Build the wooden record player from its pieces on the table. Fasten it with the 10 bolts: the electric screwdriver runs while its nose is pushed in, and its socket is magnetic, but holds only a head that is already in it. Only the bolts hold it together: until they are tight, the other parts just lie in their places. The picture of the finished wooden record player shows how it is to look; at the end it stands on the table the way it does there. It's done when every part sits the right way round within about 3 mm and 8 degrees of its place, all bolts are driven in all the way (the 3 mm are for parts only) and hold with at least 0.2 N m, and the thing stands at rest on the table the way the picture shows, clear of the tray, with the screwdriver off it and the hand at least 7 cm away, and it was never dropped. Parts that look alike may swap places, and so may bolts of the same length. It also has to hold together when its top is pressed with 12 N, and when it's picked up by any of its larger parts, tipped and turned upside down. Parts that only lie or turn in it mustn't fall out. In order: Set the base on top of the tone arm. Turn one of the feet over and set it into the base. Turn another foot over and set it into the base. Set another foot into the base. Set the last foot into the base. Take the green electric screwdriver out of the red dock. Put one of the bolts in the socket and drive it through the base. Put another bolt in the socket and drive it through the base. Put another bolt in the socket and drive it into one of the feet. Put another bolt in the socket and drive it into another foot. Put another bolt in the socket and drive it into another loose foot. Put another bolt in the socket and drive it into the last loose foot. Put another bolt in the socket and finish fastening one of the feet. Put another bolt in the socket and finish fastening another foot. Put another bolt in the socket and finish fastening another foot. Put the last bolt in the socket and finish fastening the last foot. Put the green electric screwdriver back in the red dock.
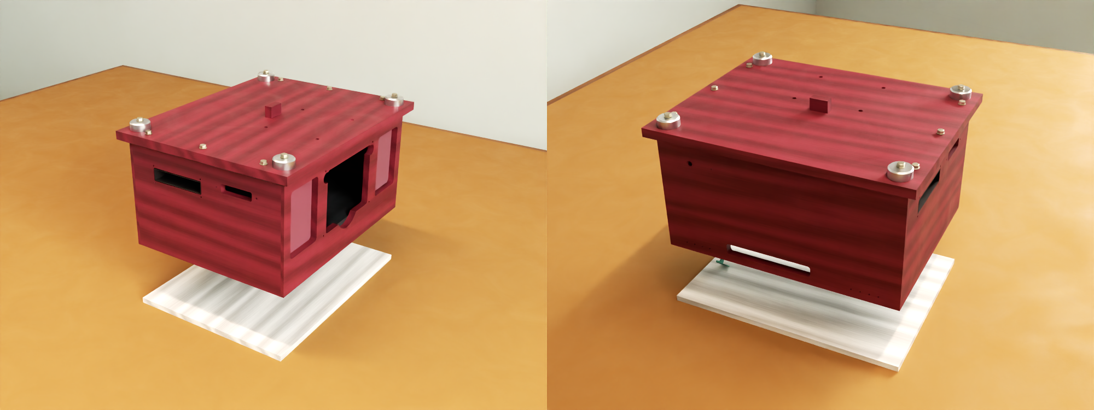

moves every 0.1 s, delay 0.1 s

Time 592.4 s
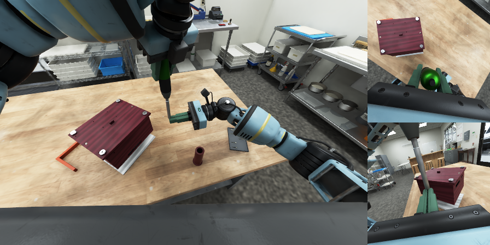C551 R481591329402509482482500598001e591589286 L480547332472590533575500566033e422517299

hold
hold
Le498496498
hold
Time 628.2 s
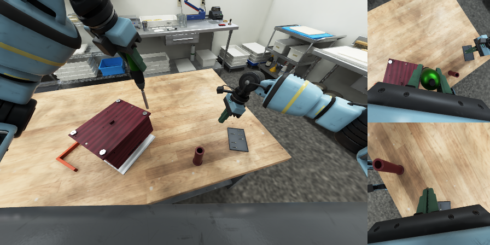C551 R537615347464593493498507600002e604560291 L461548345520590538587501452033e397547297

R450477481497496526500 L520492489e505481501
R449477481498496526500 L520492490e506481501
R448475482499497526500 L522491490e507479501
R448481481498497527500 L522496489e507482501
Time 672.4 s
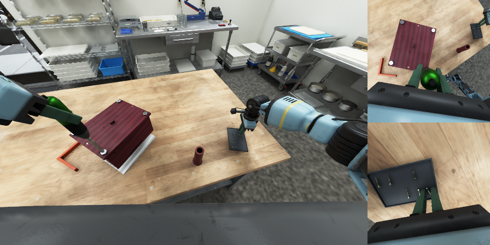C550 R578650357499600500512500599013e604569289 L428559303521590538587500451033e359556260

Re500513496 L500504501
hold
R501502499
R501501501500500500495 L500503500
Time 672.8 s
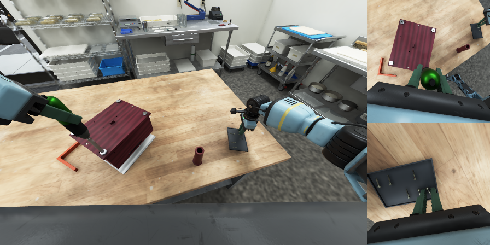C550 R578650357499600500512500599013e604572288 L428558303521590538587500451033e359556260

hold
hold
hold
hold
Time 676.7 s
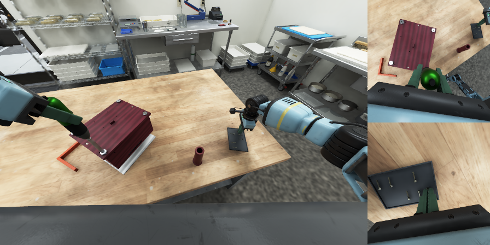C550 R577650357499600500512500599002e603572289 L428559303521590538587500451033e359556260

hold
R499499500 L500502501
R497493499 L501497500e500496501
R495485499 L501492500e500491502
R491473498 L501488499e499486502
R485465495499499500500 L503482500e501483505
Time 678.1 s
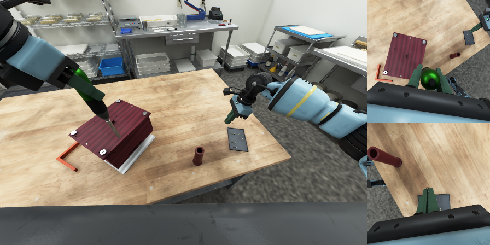C550 R545616347467594493499507600002e608564288 L445548312521590537587500451033e369539275

R449476485498496522500 L528495517e520483518
R450479482498496522500e496514499 L527495516
R450478484498497523500 L528492515
R449479486499497523500 L529492515
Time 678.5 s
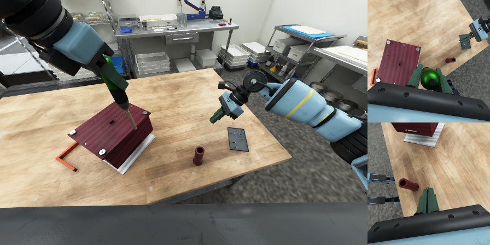C551 R523605340439578488491508599002e606569288 L457545319521590537587500451033e378533283

R449485485498497523500 L528497515
R449482486499497524500 L528494514
R450484485499497526500 L528495514
R452486485499498528500 L528497515
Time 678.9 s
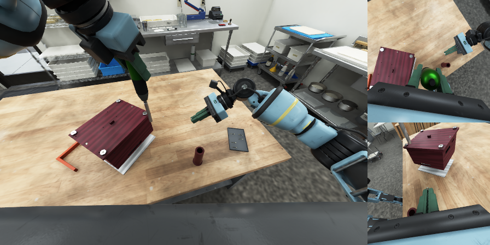C551 R501598334416552483483505598002e601577288 L470543326521590537587500451033e390530291

R457488488498499528500 L526499515
R464490492498500525500 L523500512
R474493494498500519500 L519501509
R484495496498500513500 L515501507
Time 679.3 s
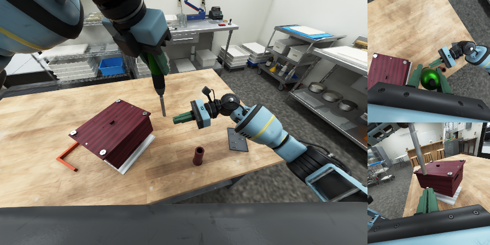C551 R483593329403517481481501598002e590592284 L480543332521590537587500451033e400528296

R493498498 L509501505
L505501503
hold
hold
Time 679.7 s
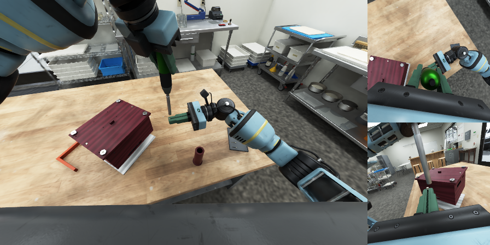C551 R480592329402508481481501598002e586597283 L484544334521590537587500451033e405528298

R500500500
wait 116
L499501498
L498502497
L497503496
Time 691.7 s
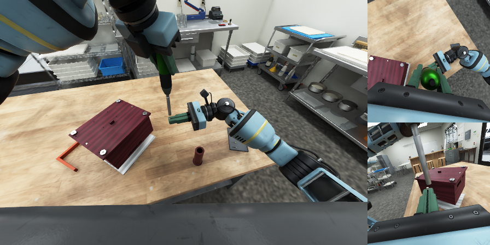C551 R480592329402509481481501598002e586597283 L484545333521590537587500451033e404528298

L497504495500499500500
L498505495
L499505497
L499503500
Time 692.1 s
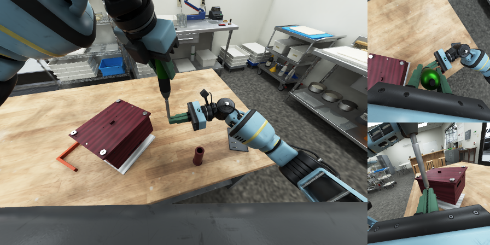C551 R481592329402509481481501598002e586597283 L483547332521590538588500452033e403530298

L499501501
hold
L499500499
L499500498
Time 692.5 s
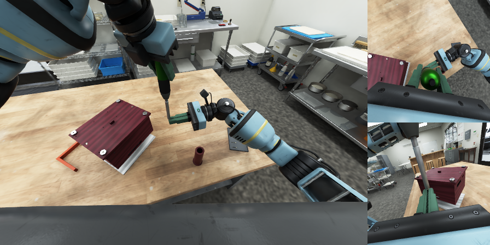C551 R480592329402509481481501598002e586597283 L483548332521590537588499452033e402530298

L500500497
R500499500 L501500498500496501500
L502500500499491501500
L501500501499487500500
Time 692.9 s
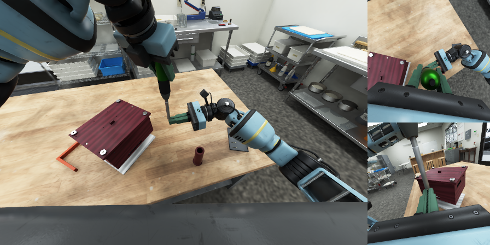C551 R480592328402509480480501598002e586597283 L483548331519590539590500456033e403530298

L499500502499483499500
L497499502499481499500
L497499501500481500500
L497500500500481500500
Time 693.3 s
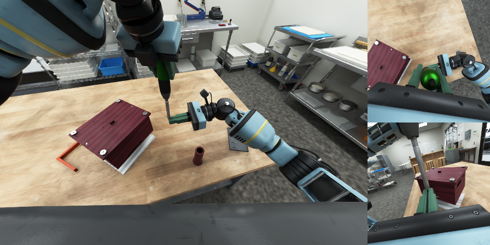C551 R480592329402509481481501598002e586597283 L482548332509590542598500480033e406528298

L497499499500481500500
L497499498500480500500
L498500498500480500500
L499500499500481500500
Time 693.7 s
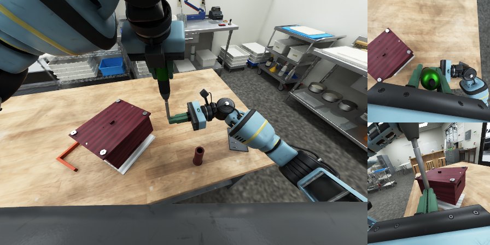C551 R480592329402509480480501598001e586597283 L481548332496590543600500510033e410525299

L499500499500481500500
L499501499500481500500
L499501499499481500500
L498501500499481500500
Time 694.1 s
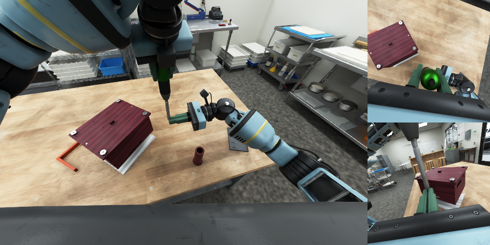C551 R480592329402509481480501598001e586597283 L480548332484590540593500538033e416524300

L498500499500481500500
L498500498500481500500
L498500498500482500500
L499500499500488500500
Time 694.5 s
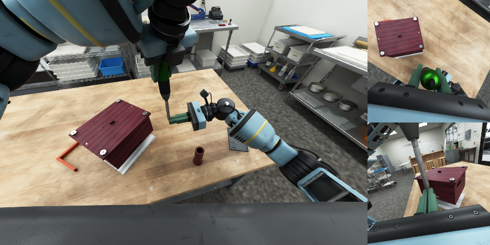C551 R480592329402509481481501598002e586597283 L479548331473590534578500563033e420520300

L500500499500495500500
hold
hold
Le499497499
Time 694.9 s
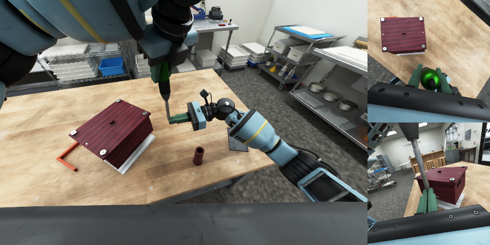C551 R480592329402509481481501598001e586597283 L479548331470590532573500568033e422517299

Re502498501
Le499498499
hold
L500497500
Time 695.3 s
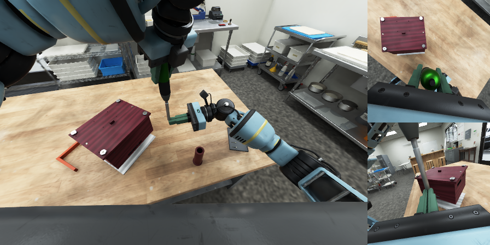C551 R480592328402509481481501598001e586597283 L479548331470590532573500568033e422517299

hold
hold
R500499500500501501500
hold
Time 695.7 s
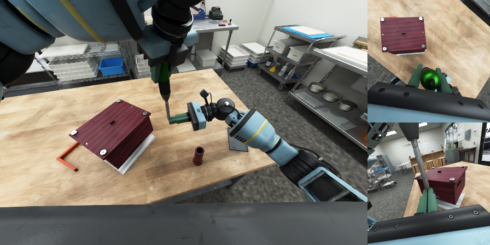C551 R480592329402509481481501598001e586596283 L479548331471590532573500568033e422516299

hold
hold
hold
hold
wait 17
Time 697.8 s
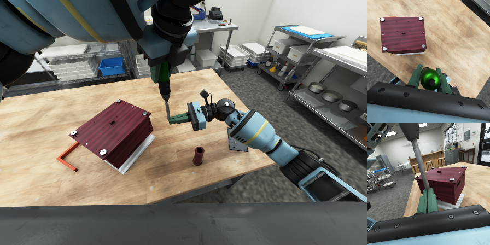C551 R480592329402509481481501598001e587597283 L479548331471590532573500568033e422516299

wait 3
R500499500500500500514
R500500499500499500512
L499500500e498494497
hold
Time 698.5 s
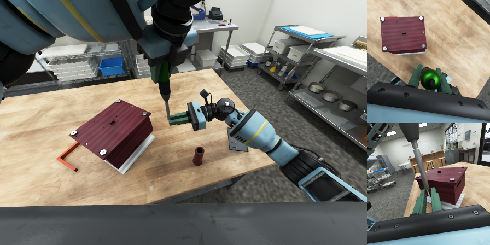C550 R480592328402509481481500598013e587597283 L479549331471590531573500568033e422516299

R501501500500500499500 L500497499e498491496
R505500501501500496500 L500494500
R512505501501500491500 L500494501e499489495
R522510504502500483500 L498497500e497490495
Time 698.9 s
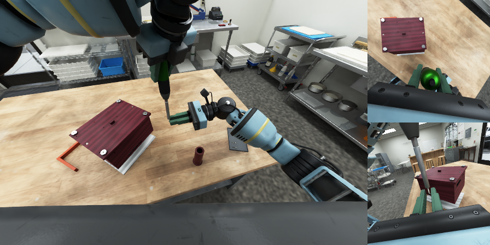C550 R482593329403513481481501598013e587596284 L479548331471590532573500568033e421513297

R533509507503500477500 L496494499
R543511510502501473500 L493496501500502500500e491492494
R550516511499503472500 L489500506500506500500e487494494
R553514514499504473500 L482499513500511500500e478491490
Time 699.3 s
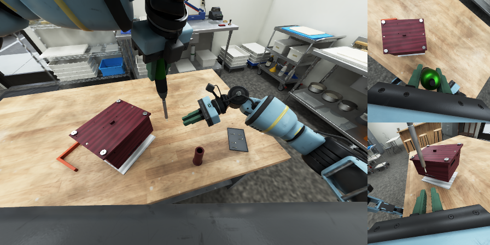C550 R497597332413546482483505598013e597583287 L476547332471590532575500566033e419509295

R553512514500504475500 L474498518500516500500e469489486
R551517511500504477500 L466500523500521500500
R549518510500504477500 L463500526500523500500e458510490
R549520511500504477500 L462502527500524500500
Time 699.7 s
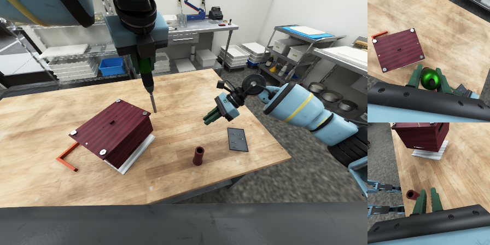C550 R520604337434574487492510599013e606571287 L464547340481590539590500544033e406507291

R549518512501504478500 L462500526500524500500
R549521510501505478500 L462501526499525500500
R548520511502505478500 L462499527500525500500
R548523511503505478500 L461500526500524500500
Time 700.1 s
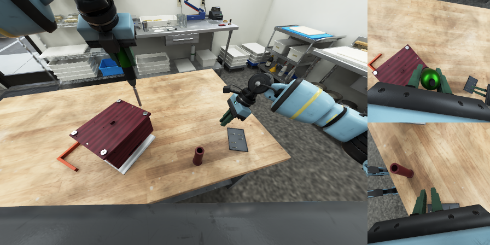C551 R541613342461592492503510599013e610565286 L448548352496591542600500509033e390515286

R549524511503506478500 L461501525500524500500
R549526511503506478500 L462502523501525501500
R547530511503506480500 L462502521501525501500
R540534510502507488500 L464502520500522500500
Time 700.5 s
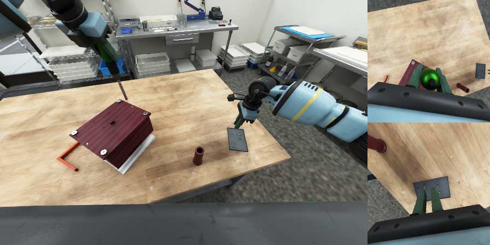C551 R563625347492600498513503599013e611563285 L431549363511591541596500473033e381523283

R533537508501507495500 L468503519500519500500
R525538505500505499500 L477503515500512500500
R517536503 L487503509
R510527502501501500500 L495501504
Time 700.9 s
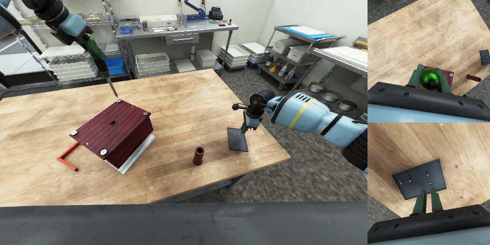C551 R576641350499600499522501598013e611568284 L419551370521591537587499451033e379527283

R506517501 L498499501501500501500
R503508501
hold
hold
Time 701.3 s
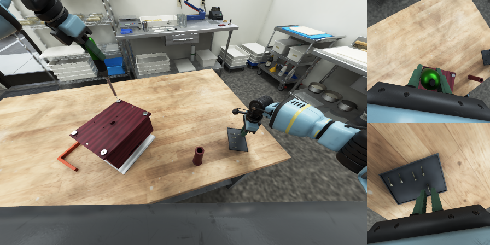C551 R578647351499600500523500597013e610571284 L418551371520590537587500451033e379528283

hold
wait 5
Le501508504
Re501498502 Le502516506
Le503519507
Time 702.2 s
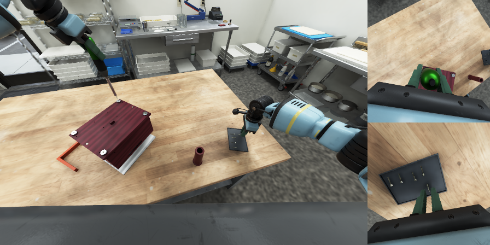C550 R578646351499600500523500597013e610571283 L418550370520590537587500451033e379528283

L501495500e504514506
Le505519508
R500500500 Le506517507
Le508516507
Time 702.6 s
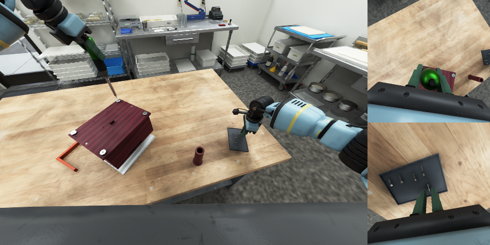C551 R578646350500600500523500597013e610570284 L418550370520591537587500451033e381536286

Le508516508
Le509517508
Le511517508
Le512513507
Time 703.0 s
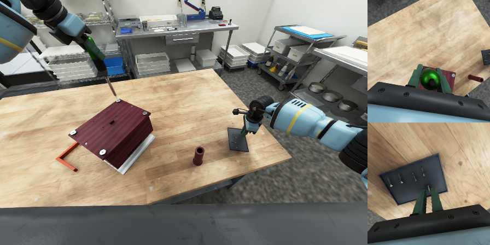C551 R578647350500600499523501597013e610570284 L418551370520591537587500451033e385543289

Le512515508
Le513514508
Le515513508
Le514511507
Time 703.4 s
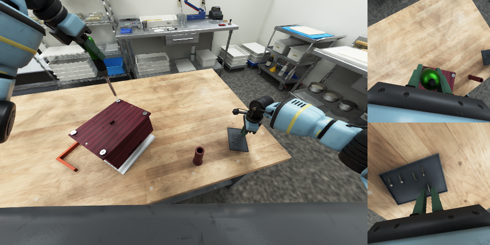C551 R578647351500600500523500597013e610570284 L418550371520591537587500451033e390550293

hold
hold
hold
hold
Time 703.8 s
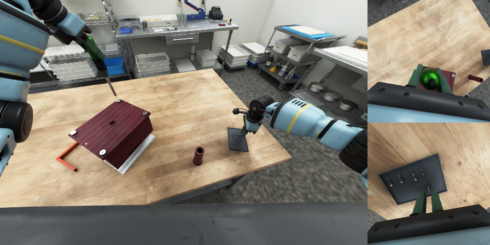C551 R578646351499600500523500597013e610570284 L418550371520590537587500451033e393553295

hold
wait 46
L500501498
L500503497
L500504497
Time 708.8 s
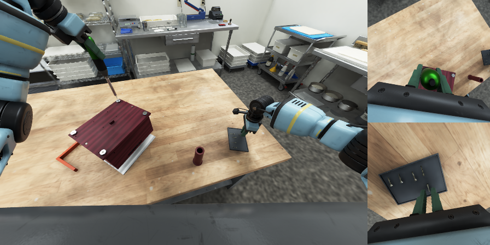C551 R578646351499600500523500597013e610570284 L418550370520590537587500451033e393553294

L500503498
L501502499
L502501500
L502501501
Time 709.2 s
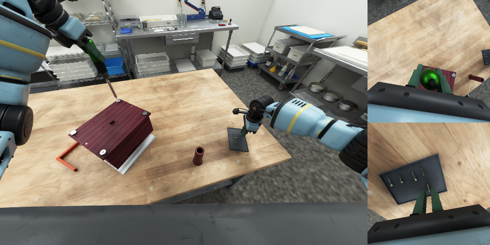C551 R578646351499600500523500597013e610570284 L418552370520590537587500452033e392555294

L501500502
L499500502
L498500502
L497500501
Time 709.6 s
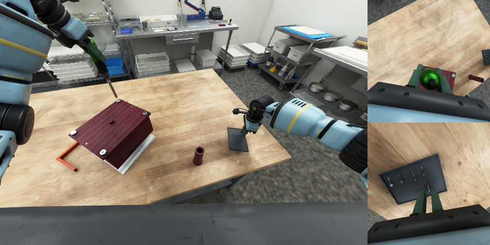C550 R578646351499600500523500597013e610570284 L418552370520591537587500451033e393554294

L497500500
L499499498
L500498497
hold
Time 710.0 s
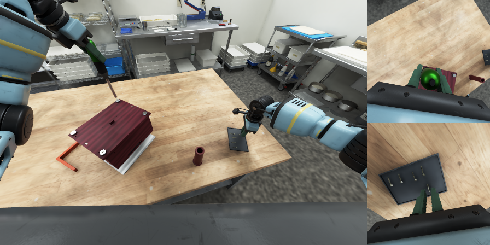C551 R578646351499600500523500597013e610570284 L417553370520590537587500451033e392555294

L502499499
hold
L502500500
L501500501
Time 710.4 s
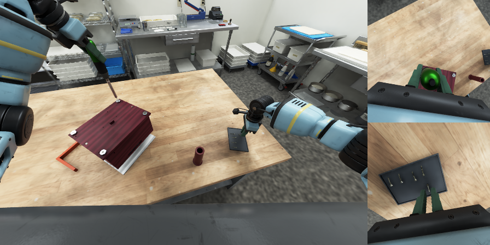C551 R578646351499600500523500597013e610570284 L418553370520590537587500451033e392555294

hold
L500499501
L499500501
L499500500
